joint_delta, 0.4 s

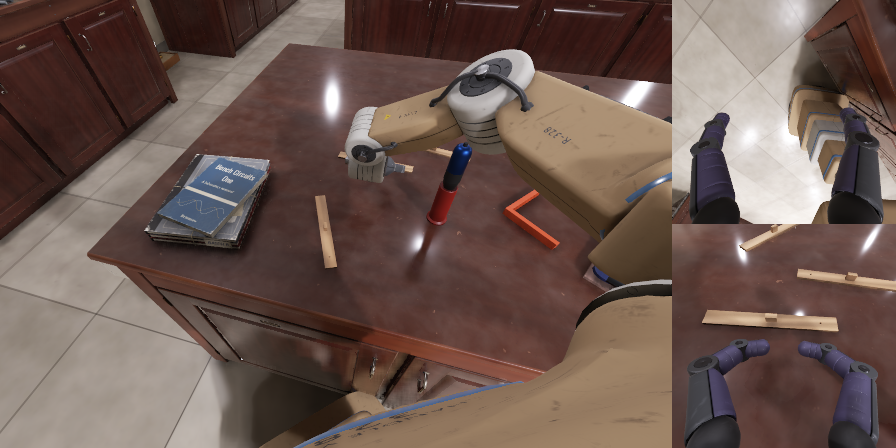R joints 88 22 -127 64 -55 -39 -88, 597 -435 41, 55 -56 -62, -71 -71 0, 29, tips 0 -23 130, 0 23 131. L joints 138 39 -129 91 -83 33 -128, 413 372 259, 0 0 -100, 18 -98 0, 126, tips 0 75 146, 0 -74 147. Torso joints 447. Base. Head -28 50. Camera 95 -36 551, 56 -30 -77, -47 -88 0

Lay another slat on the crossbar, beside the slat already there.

R487494507454527515460499i500500500 L501499500499499501499500
